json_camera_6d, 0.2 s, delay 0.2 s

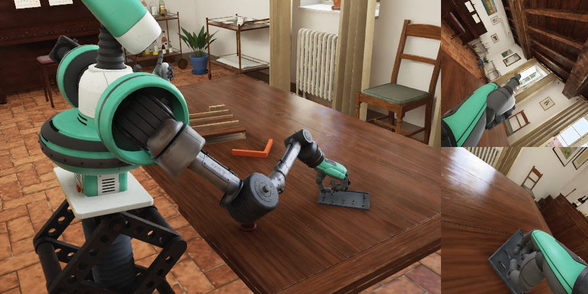R 349 144 1327, 10 91 41, 99 -9 -5, 2, tips 18 35 107, 18 59 107, 7 43 74, -10 40 66, -21 39 60. L -183 -344 1812, 89 -41 18, 37 45 -81, 0, tips 68 -95 79, 21 -36 79, 5 -30 68, -11 -28 65, -27 -35 71. Base. Camera 706, -4 -91 -41
{"right": {"position": [0.349, 0.144, 1.327], "rotation": [0.007, -0.410, 0.912, 0.994, -0.093, -0.049], "gripper": 0.002, "thumb": [0.018, 0.035, 0.107], "index": [0.018, 0.059, 0.107], "middle": [0.007, 0.043, 0.074], "ring": [-0.010, 0.040, 0.066], "little": [-0.021, 0.039, 0.060]}, "left": {"position": [-0.183, -0.344, 1.812], "rotation": [-0.252, -0.791, -0.557, 0.373, 0.452, -0.810], "gripper": 0.000, "thumb": [0.068, -0.095, 0.079], "index": [0.021, -0.036, 0.079], "middle": [0.005, -0.030, 0.068], "ring": [-0.011, -0.028, 0.065], "little": [-0.027, -0.035, 0.071]}, "base": [0.000, 0.000, 0.000]}

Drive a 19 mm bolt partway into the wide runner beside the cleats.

{"right": {"position": [0.348, 0.144, 1.327], "rotation": [0.007, -0.410, 0.912, 0.994, -0.093, -0.049], "gripper": 0.002, "thumb": [0.018, 0.034, 0.107], "index": [0.018, 0.059, 0.108], "middle": [0.007, 0.043, 0.074], "ring": [-0.010, 0.040, 0.066], "little": [-0.021, 0.039, 0.060]}, "left": {"position": [-0.183, -0.343, 1.813], "rotation": [-0.248, -0.792, -0.557, 0.373, 0.453, -0.810], "gripper": 0.000, "thumb": [0.064, -0.095, 0.080], "index": [0.022, -0.037, 0.073], "middle": [0.005, -0.032, 0.062], "ring": [-0.012, -0.030, 0.060], "little": [-0.027, -0.036, 0.068]}, "base": [0.000, 0.000, 0.000]}
